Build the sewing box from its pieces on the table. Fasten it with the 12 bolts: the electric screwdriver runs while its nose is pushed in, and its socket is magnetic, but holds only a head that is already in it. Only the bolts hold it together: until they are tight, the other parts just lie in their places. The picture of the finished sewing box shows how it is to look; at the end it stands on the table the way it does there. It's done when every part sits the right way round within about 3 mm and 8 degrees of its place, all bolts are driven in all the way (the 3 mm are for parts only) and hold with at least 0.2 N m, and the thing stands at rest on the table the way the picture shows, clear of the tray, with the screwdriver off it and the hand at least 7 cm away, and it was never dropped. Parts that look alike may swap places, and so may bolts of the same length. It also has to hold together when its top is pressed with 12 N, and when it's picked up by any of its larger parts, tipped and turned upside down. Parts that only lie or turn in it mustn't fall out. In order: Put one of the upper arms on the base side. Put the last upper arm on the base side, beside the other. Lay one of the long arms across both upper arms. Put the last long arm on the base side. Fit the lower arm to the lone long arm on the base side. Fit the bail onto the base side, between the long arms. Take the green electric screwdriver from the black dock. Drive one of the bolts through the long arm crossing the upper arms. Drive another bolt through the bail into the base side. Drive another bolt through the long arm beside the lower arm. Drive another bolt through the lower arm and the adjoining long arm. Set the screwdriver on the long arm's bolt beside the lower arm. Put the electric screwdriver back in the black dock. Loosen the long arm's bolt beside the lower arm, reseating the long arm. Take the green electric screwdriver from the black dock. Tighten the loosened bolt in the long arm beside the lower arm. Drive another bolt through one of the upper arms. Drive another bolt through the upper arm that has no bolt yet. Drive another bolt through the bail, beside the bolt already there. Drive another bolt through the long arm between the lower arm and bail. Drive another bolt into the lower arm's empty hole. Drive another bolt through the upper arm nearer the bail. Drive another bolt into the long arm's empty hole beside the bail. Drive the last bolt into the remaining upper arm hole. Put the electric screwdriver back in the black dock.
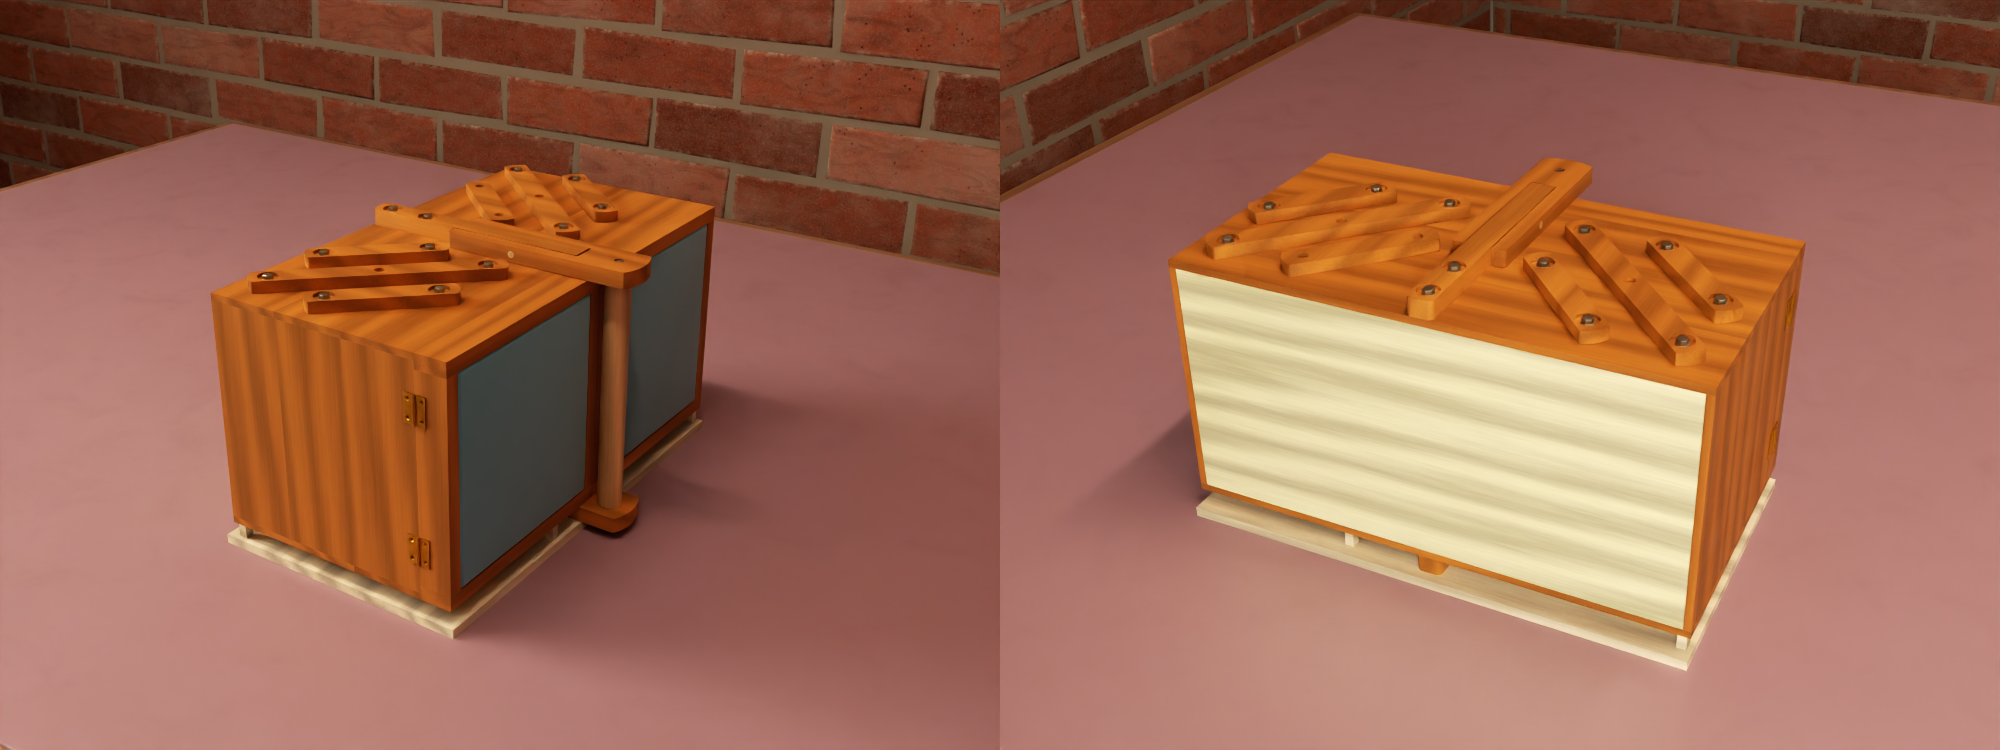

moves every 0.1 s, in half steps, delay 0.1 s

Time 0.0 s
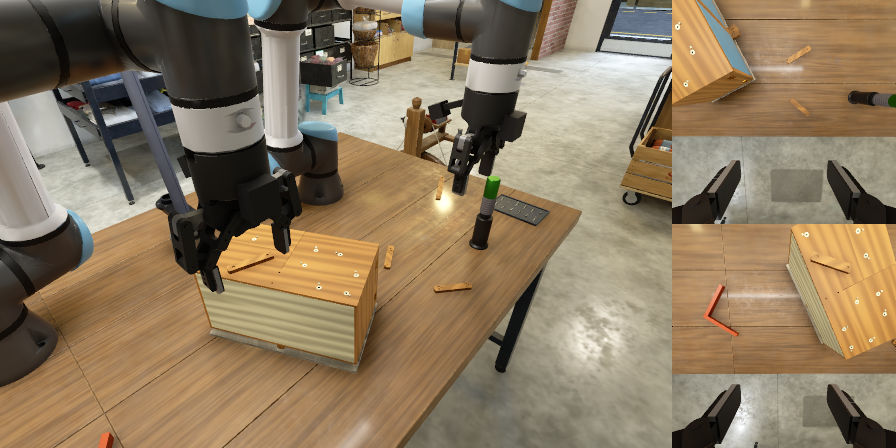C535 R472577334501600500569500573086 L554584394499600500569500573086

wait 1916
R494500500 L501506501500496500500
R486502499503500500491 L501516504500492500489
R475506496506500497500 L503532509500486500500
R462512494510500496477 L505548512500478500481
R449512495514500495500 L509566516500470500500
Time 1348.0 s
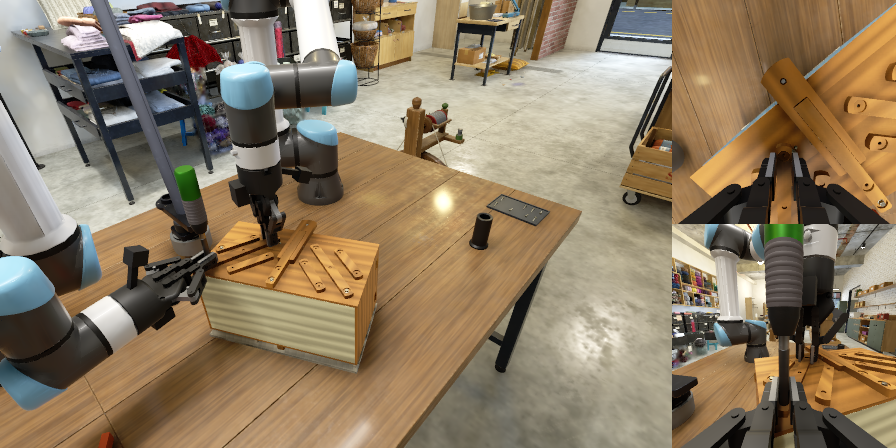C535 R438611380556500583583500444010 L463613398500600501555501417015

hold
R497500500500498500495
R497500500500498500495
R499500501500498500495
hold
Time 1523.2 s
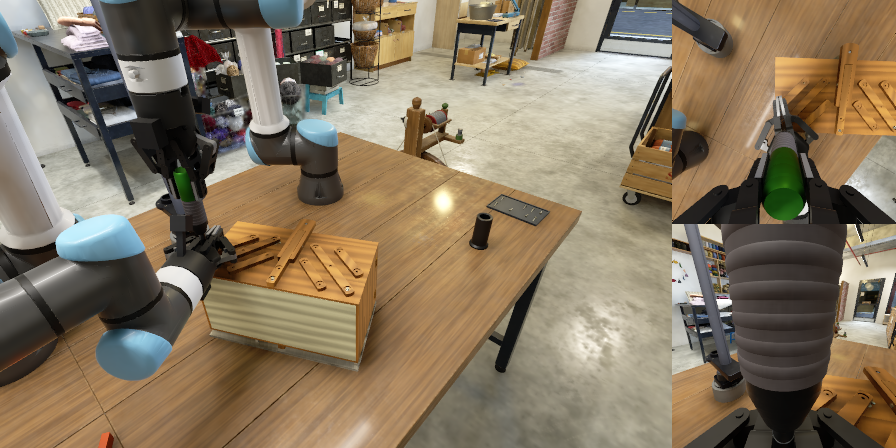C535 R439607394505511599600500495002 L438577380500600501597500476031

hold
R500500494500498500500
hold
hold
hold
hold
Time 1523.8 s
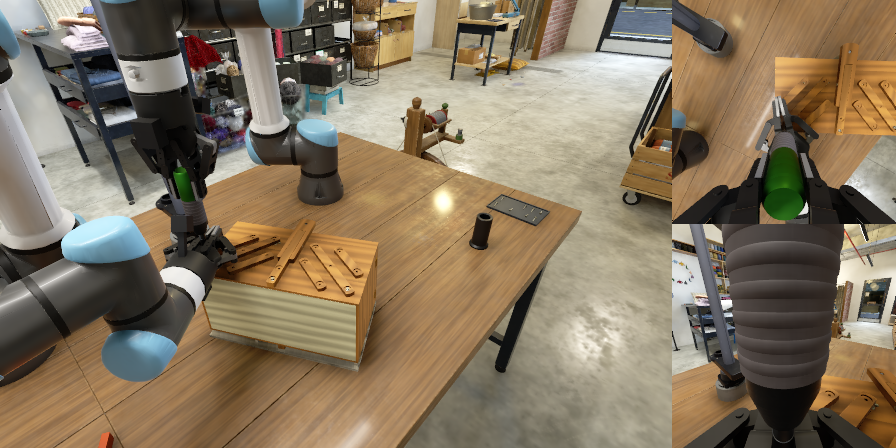C535 R438607394503510599600500497002 L438577380500600500597500476031

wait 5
R500500494497498500500
R500498494497496500500
R499498493500492500500
R497498491500490500500
R497498491499490499500
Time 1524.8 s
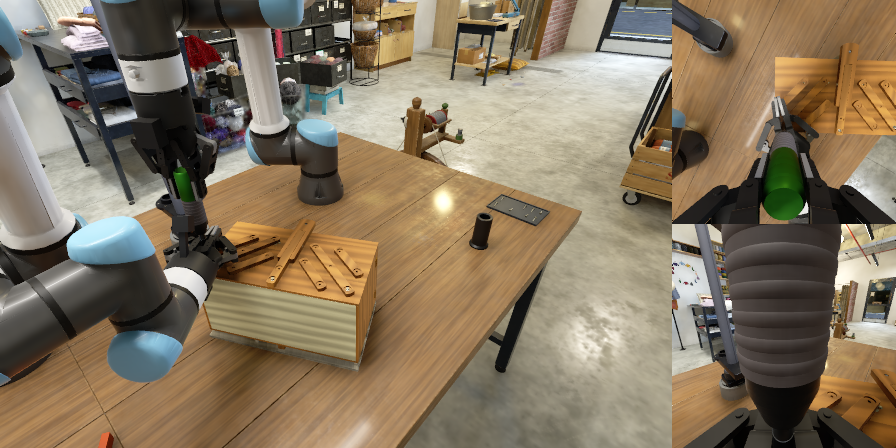C535 R438607393499510600600500501002 L438577380500600500597500476031

R497498491497490500500
R499498493497492500500
hold
R502498493499498499500
hold
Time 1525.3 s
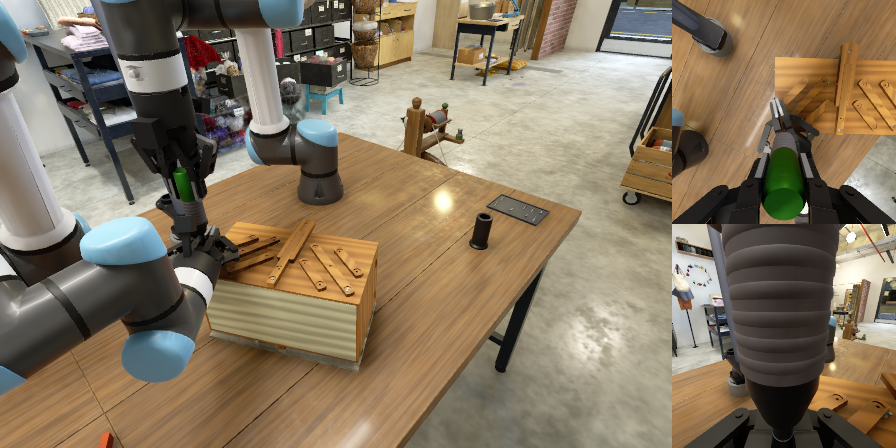C535 R437607393493510599600500507002 L438577380500600500597500476031

hold
hold
hold
hold
hold
hold
hold
hold
R503500494
hold
R502502493
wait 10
R502504493
hold
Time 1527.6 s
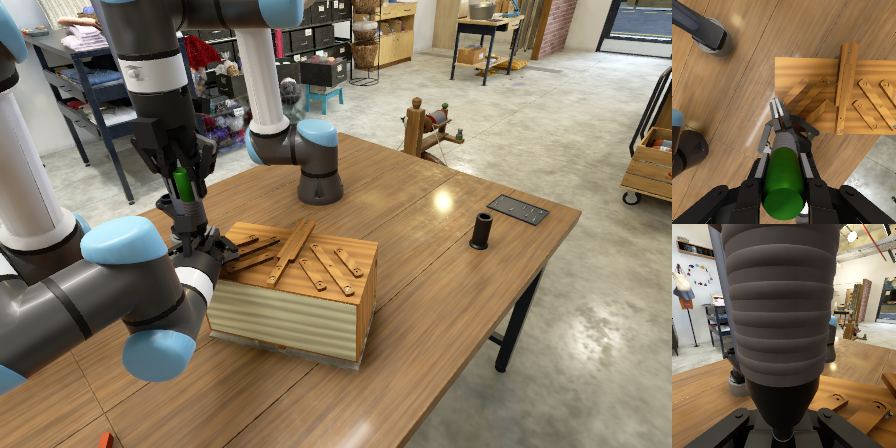C535 R437607393493510599600500508002 L438577380500600500597500476031

R500506494
hold
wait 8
R500506494
hold
hold
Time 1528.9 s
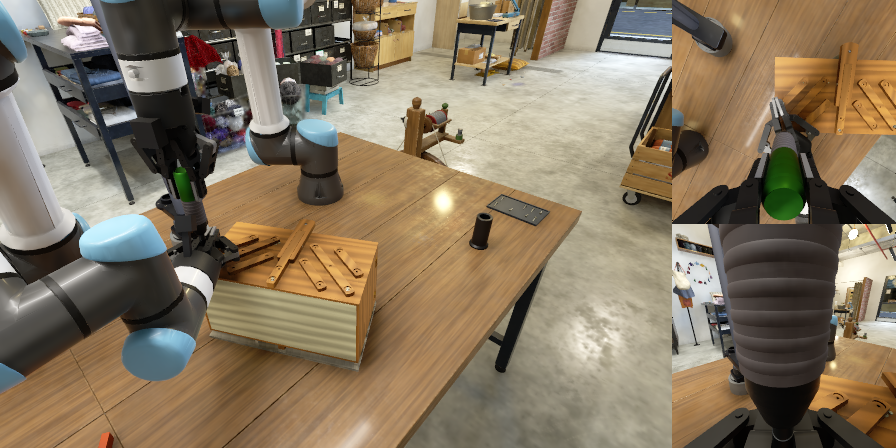C535 R437607393492512599600500508003 L438577380500600500597500476031

R502508496
hold
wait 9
R500508494
hold
R500508494
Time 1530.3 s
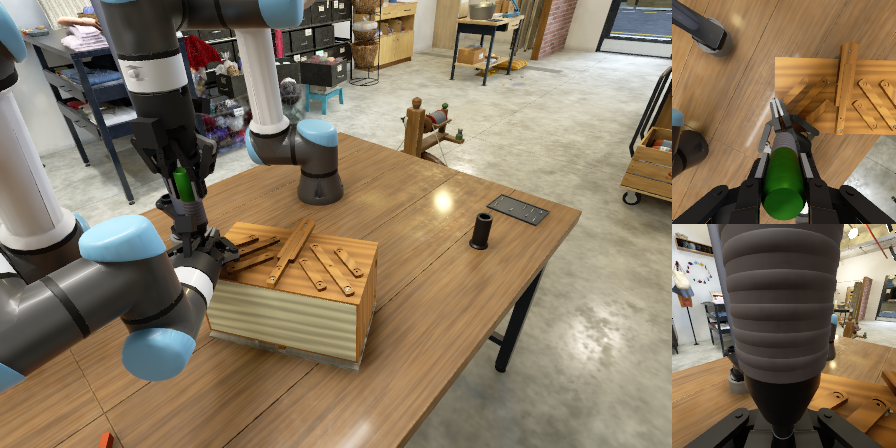C535 R437608393492512599600500508003 L438577380500600500597500476031

hold
hold
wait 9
R502502496
R502500496
hold
